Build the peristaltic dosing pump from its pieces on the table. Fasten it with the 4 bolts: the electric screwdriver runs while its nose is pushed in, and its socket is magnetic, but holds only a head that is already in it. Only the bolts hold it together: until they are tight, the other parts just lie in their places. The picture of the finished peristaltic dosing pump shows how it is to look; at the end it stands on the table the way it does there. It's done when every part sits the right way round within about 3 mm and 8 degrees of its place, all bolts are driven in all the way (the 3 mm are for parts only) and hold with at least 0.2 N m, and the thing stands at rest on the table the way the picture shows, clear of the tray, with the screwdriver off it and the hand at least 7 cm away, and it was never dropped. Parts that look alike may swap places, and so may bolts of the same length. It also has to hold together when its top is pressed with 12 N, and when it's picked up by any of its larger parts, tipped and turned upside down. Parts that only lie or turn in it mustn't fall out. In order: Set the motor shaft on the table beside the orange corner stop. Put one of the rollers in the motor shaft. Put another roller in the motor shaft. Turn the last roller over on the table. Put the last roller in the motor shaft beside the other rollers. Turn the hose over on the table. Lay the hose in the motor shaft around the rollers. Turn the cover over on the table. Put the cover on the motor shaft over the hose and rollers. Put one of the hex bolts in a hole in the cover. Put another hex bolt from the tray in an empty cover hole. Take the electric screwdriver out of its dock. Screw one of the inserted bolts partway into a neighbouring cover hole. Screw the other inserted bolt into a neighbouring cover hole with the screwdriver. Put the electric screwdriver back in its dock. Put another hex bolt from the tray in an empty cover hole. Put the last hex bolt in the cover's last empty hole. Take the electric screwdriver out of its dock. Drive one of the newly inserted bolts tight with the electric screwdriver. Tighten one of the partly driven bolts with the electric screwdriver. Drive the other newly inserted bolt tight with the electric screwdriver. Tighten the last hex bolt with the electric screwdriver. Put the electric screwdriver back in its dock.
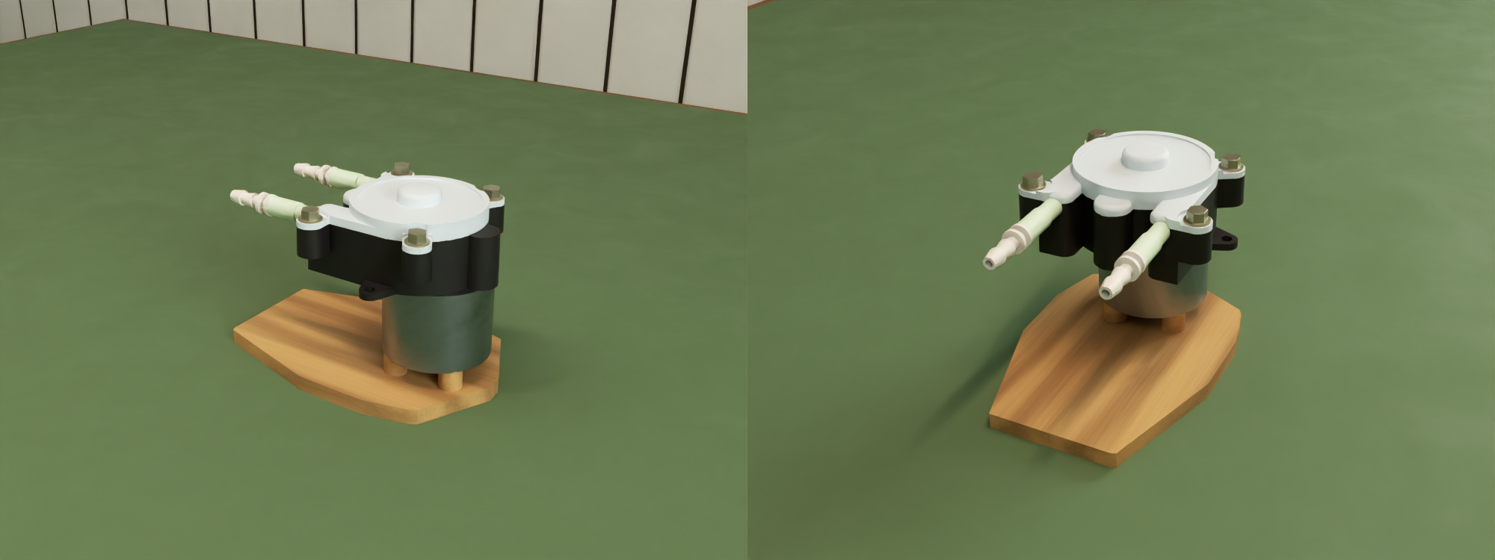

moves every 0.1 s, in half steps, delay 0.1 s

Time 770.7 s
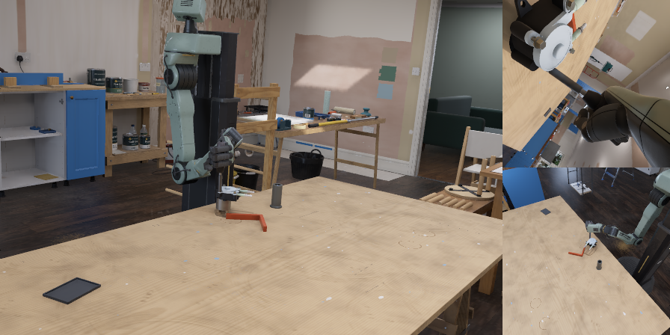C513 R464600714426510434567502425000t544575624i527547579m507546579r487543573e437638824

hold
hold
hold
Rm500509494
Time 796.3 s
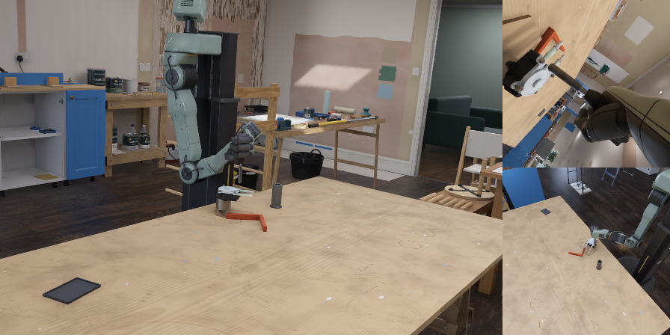C513 R482593731425505434566503425000t544575624i527547579m507546579r487543572e446637824

hold
R491498495506500502500
R481498489512500509500
R471500485517500513500
R466500483520500514500
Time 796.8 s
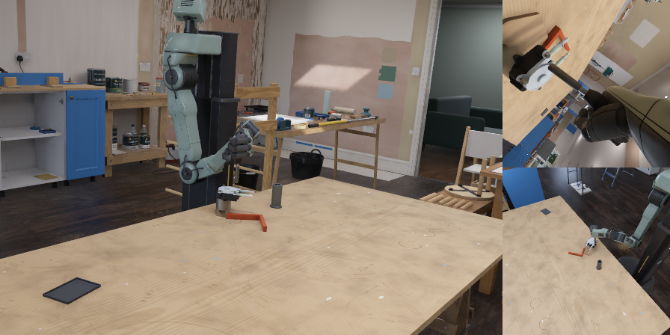C513 R479593729425505434566511425000t544575624i527547579m507546579r487543572e446637823

R468502484519500513500
R477504487515500510500
R488504493509500505500
hold
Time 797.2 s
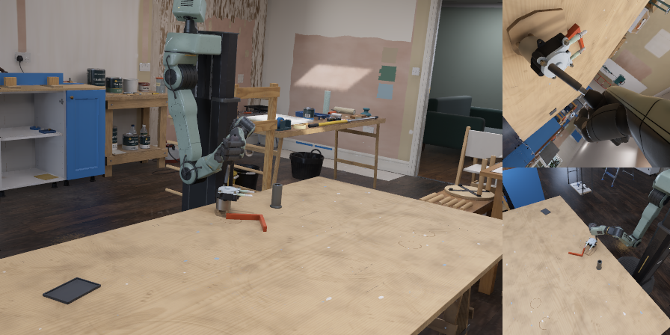C513 R473594726424505435564526428000t544575624i527547579m507546579r487543572e446636821

hold
hold
Ri501509491
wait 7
Rr499509494
hold
hold
